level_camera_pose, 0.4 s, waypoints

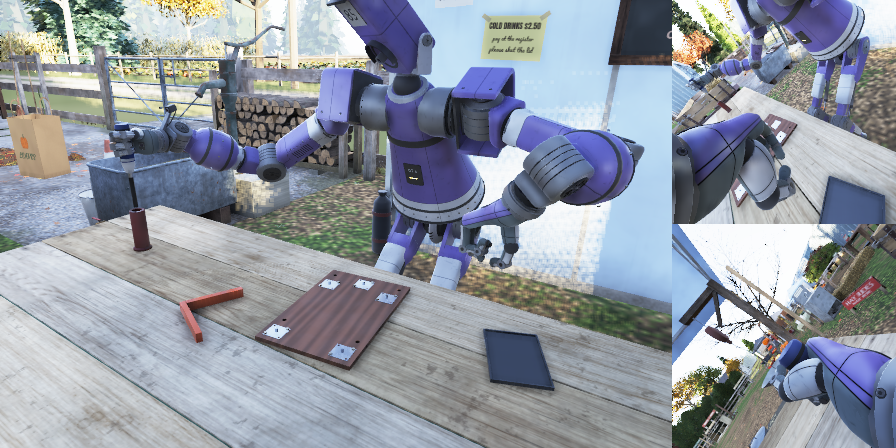R -510 203 1085, 19 -2 -98, -98 0 -19, 0, tips 35 64 103, 20 37 68, 5 36 68, -9 33 62. L 256 345 717, 0 100 1, 57 1 -82, 4, tips 18 -33 107, 18 -61 108, 6 -43 74, -10 -40 66. Base. Camera 498, 0 35 94, 100 0 0
R372551521519498402402500481000t500500500i500500500m500500500r500500500 L564586429500600501557501418004t500500500i500500500m500500500r500500500 B500500500

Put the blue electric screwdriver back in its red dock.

R373557521519499402402500481000t499503498i501507489m500508490r499511492
